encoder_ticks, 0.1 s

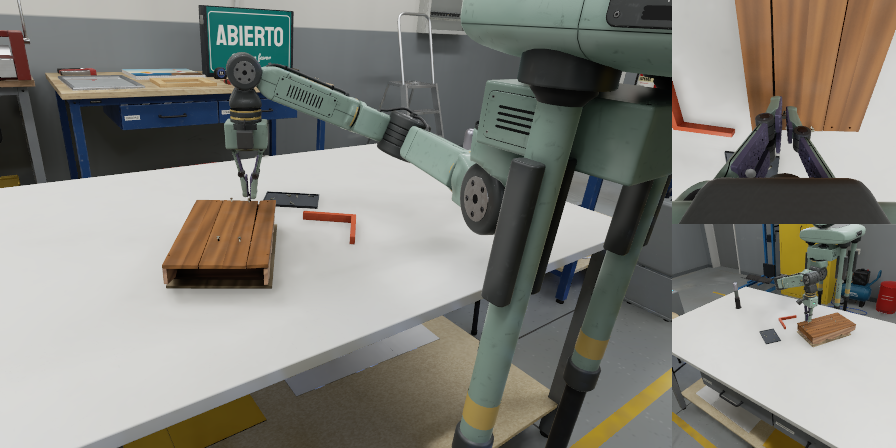R joints 21 89 -70 90 90 -112 -82, 722 202 112, -2 -2 -100, 48 87 -3, 5. Torso joints 568. Base. Camera -174 598 460, 75 -53 -40, -56 -83 5
2284,3063,1254,3074,3075,778,1121,5,568,0,0,2048

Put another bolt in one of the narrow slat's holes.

2239,3126,1184,2964,3107,851,1066,2,572,0,0,2048
